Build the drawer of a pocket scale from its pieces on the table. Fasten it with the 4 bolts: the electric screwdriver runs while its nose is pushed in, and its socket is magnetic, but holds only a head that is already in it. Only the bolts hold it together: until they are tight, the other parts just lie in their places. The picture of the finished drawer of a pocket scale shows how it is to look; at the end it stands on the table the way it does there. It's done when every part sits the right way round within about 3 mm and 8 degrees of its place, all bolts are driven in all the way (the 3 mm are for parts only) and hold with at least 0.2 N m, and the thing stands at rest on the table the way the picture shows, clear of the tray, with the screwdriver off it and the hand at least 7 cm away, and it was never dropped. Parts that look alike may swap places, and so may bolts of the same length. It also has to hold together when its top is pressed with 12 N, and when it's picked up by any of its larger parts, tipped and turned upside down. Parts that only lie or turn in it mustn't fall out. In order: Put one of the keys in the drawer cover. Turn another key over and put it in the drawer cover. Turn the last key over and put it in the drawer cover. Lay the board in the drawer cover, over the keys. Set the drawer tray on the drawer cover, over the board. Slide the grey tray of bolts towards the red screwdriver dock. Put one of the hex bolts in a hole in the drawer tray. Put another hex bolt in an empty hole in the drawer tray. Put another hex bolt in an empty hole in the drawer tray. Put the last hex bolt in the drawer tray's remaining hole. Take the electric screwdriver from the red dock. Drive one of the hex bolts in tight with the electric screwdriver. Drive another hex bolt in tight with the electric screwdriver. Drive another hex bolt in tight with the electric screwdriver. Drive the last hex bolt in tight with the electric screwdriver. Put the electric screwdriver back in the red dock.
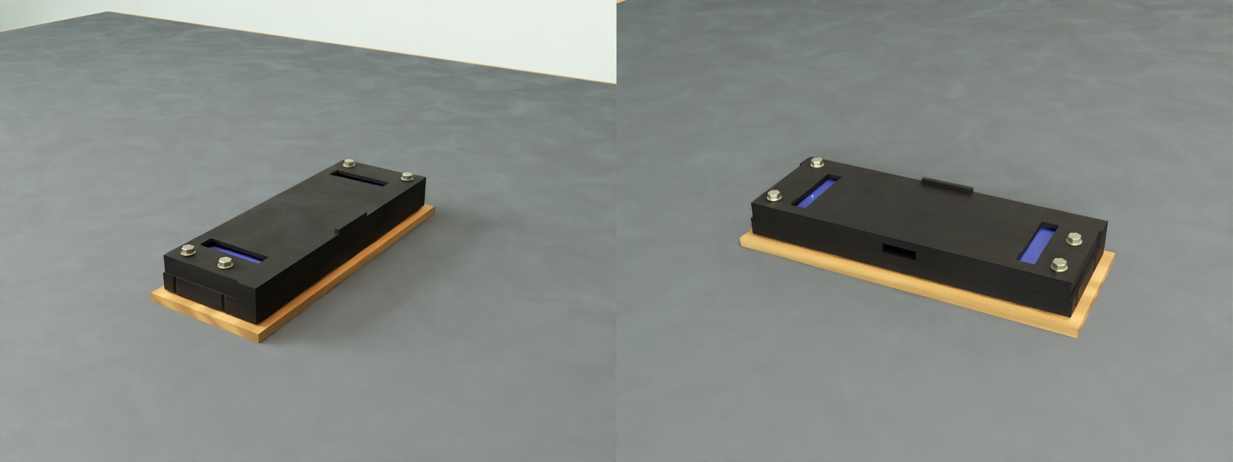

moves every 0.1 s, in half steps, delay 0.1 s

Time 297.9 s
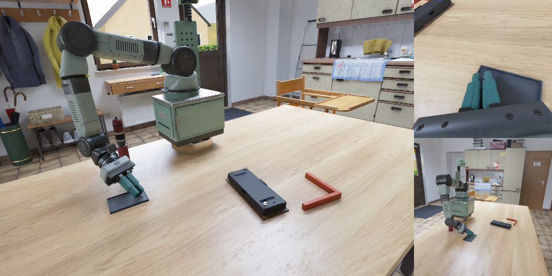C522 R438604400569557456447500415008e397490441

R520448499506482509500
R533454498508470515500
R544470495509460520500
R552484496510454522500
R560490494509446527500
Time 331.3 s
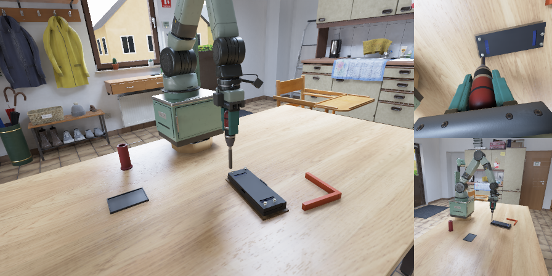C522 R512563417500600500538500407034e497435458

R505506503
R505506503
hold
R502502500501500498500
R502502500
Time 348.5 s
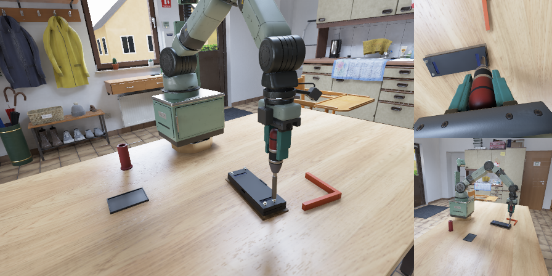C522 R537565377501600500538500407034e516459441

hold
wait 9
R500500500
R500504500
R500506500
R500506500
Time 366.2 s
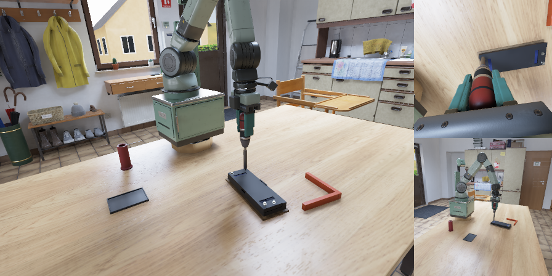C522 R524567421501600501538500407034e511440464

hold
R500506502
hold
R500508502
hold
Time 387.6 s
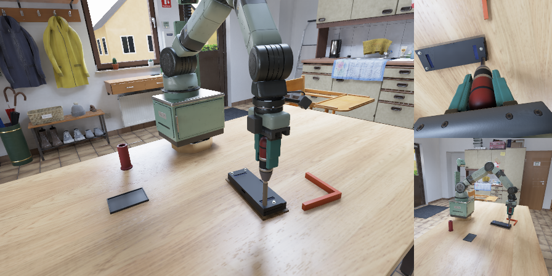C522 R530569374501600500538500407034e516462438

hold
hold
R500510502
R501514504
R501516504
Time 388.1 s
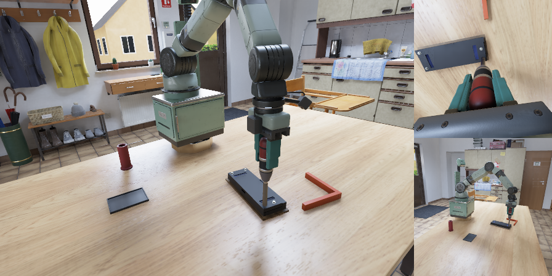C522 R530569374501600500538500407034e516462438

R501518504
R501520504
hold
hold
R501520504
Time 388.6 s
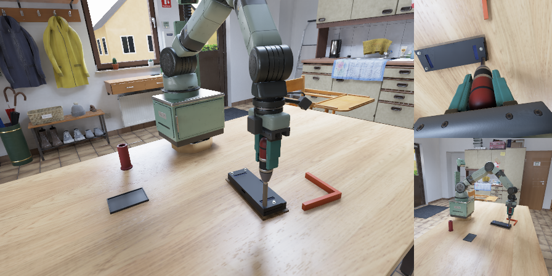C522 R530569374501600500538500407034e516462438

hold
hold
R501520504
R499522504
hold
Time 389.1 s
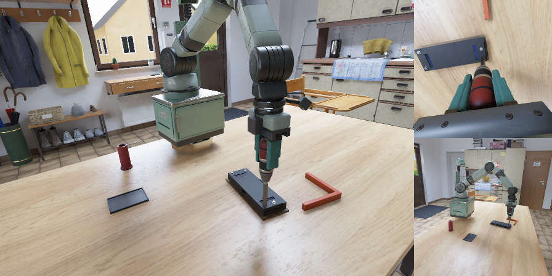C522 R530569374500600500539500408034e517462438

hold
hold
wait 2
Re493506489
hold
hold
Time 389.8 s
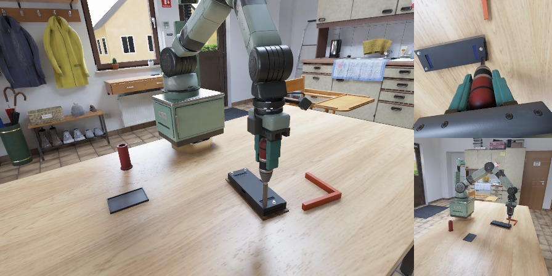C522 R530569374501600500538500407034e516462438

hold
hold
hold
hold
hold
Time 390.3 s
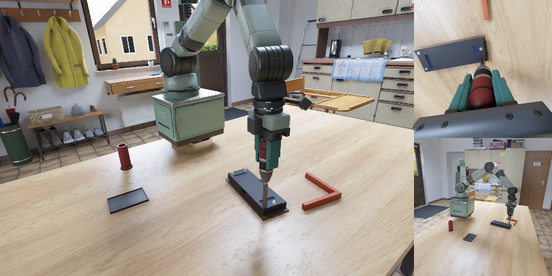C522 R530569374501600500538500407034e515462438

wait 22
R501520506498500499500
R502514516487500499500
R503508530475500498500
R503506538467500498500
R504506540465500498500
R504508542463500499500
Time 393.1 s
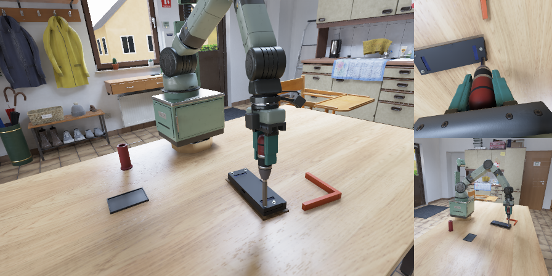C522 R530569379501599484538485409034e517455446

R502512543465500498500
R502516543465500498500
R502518541465498498500
R503512536471498499500
R498500533477500499500
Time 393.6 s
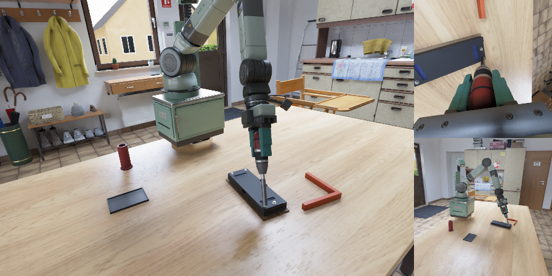C522 R530572389501587451538454419034e524451460

R483484523
R462474511500504500500
R434472500510506498500
R415476496514508499500
R404478496514508499500
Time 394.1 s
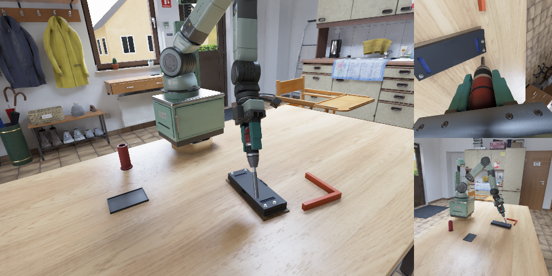C522 R523569394500584445535449422034e520446462

R403478497514508499500
R401478497516510498500
R401478497516508498500
R403478499516508498500
R402480501516508498500
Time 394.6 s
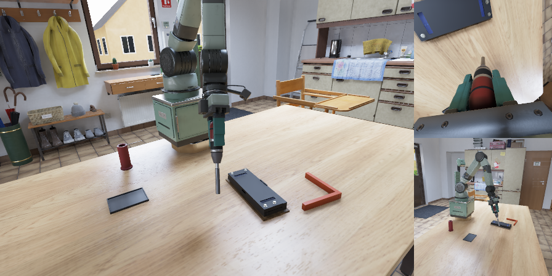C522 R498563392498590457529460413034e497437454

R402480505516510498500
R401480509516508498500
R405480515516508498500
R404482521516508496500
R410480526516508496500
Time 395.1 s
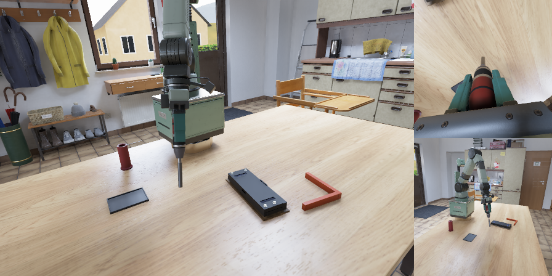C522 R472558394497596471521473406034e478433453

R409480530516508496500
R413480533516508498500
R414482537516508498500
R413480542516506496500
R418480545516506496500
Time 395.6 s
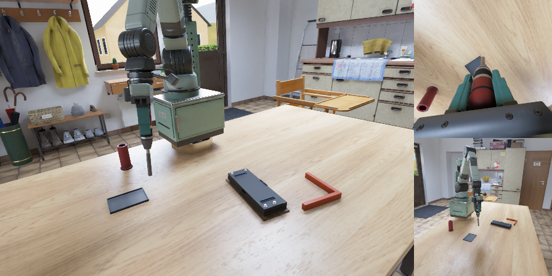C522 R449554401498599486514486402034e465430457

R424482551514506497500
R428482559512504497500e469492526
R436484567510504498500
R441484572508504498500
R447482579
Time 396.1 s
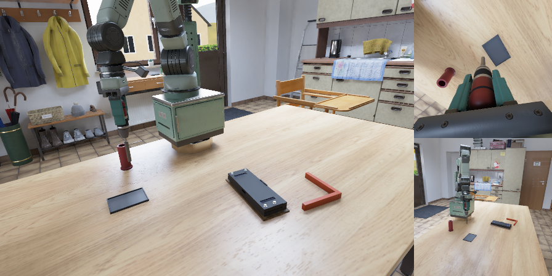C522 R429549415501600497509497400034e457429462

R454482583504500499500
R458482590
R462482589
R466484589
R468486580
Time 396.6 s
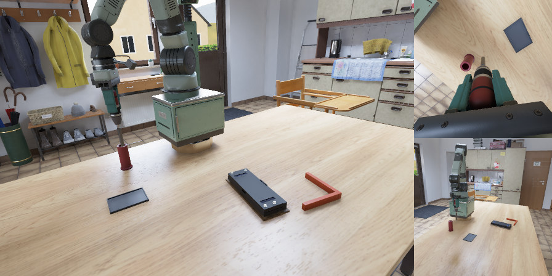C522 R417545437502600500508500400034e454425474

R476496561
R483508541
R491516523
R496516509
R498512500
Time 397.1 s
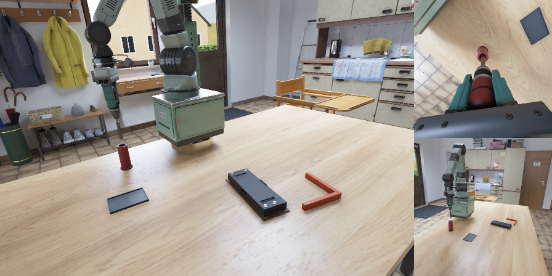C522 R411546451502600500509500400034e453424480

R500508498
R500504500
R500502500
hold
R500500500
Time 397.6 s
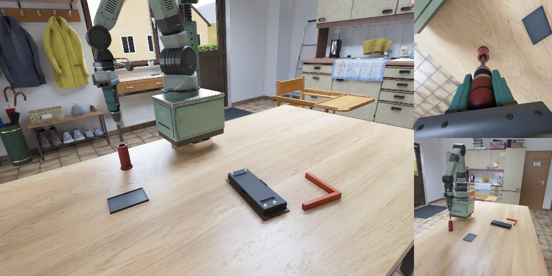C522 R410548451502600500509500400034e452424477

hold
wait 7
R500506498
R500520498
R500534500
R499542502
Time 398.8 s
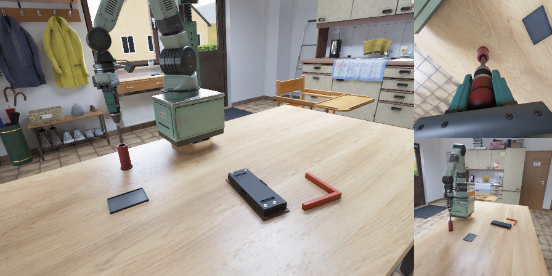C522 R410550451502600500508500400034e451425475

R498552500499500502500
R500562500
R500562500500500500500
R500556500
R500540500
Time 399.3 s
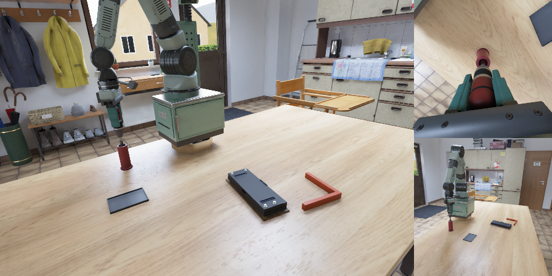C522 R410565451501600500508500400034e440431465

R500530500
R500518500
R500512500
R500506500
hold
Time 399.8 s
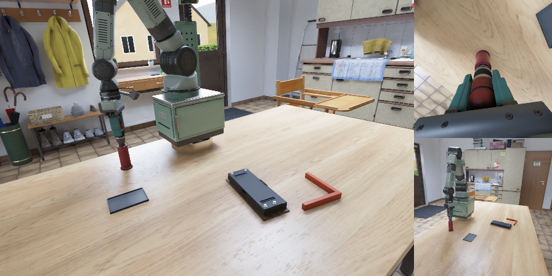C522 R410572451501600500508500400034e432436461

hold
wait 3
R500500500
R500504500
R500506500
R500506502
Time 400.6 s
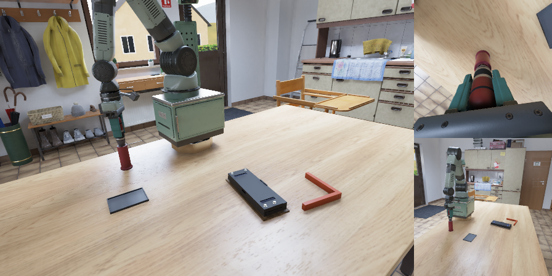C522 R410573451501600500509500400034e431436461

R500506502
R500506500
R500504500
R500498500
hold
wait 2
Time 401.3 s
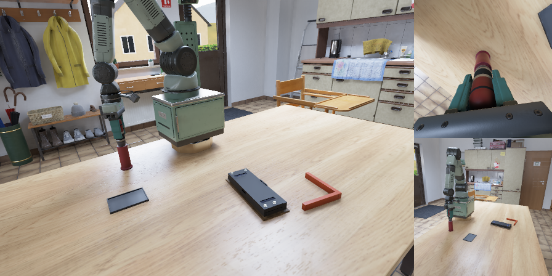C522 R410575451501600500508500400034e430437460

hold
hold
hold
R500500500500500500527
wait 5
R500490500
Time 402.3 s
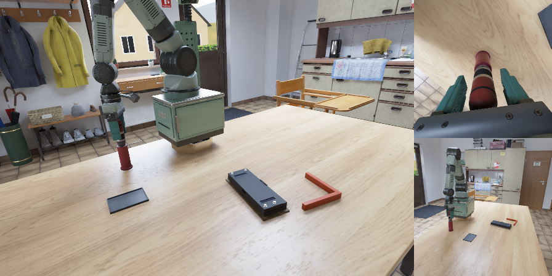C522 R410575451501600500508500400061e430437460

R500470500
R500444500
R500424498
R500414498
R500414500
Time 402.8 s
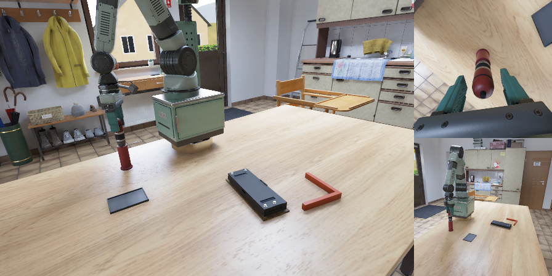C522 R410564451501600499508499400061e440431465

R500422502
R500438502
R500460500
R500484500
R500496500
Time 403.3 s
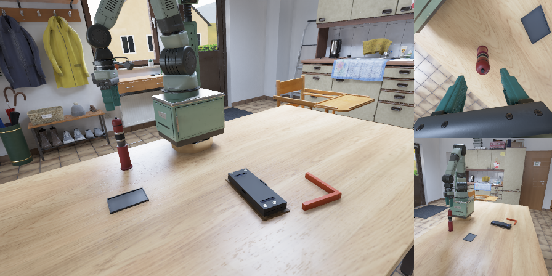C522 R410546451501600499508499400061e453424478

hold
hold
hold
hold
hold
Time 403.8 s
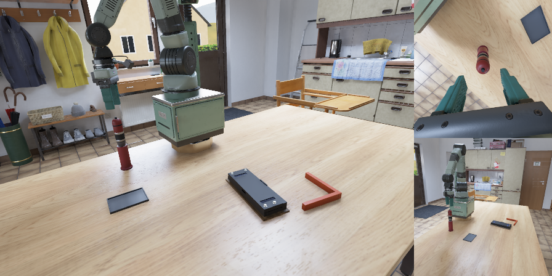C522 R410546451501600500508500400061e454424479

hold
hold
hold
hold
hold
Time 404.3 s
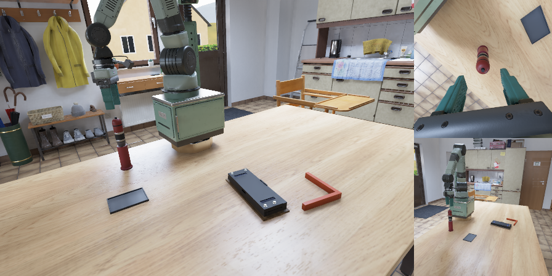C522 R410546451501600500508500400061e453424479

done
